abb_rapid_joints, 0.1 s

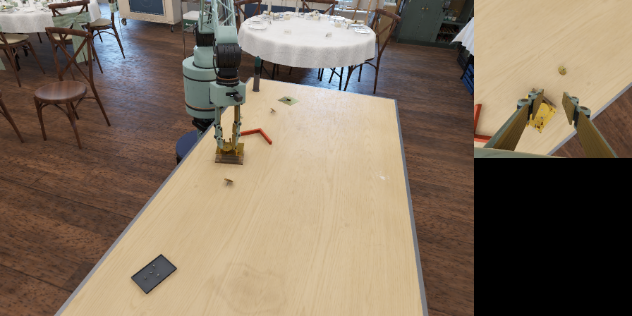R joints 29 44 88 -1 40 -15, 822 -449 149, 11 -9 -99, -23 -97 6, 53. Torso joints 57. Base. Camera 1686 -1122 867, -62 52 -59, 63 78 2
MoveAbsJ [29.3,43.7,88.0,-1.2,39.9,-14.8], vmax, fine, tool0;
g_MoveTo 53.2;
Set_torso [56.8];
Set_base [0.0,0.0,0.0];

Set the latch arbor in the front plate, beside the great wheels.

MoveAbsJ [28.8,44.2,87.2,-2.8,39.8,-28.4], vmax, fine, tool0;
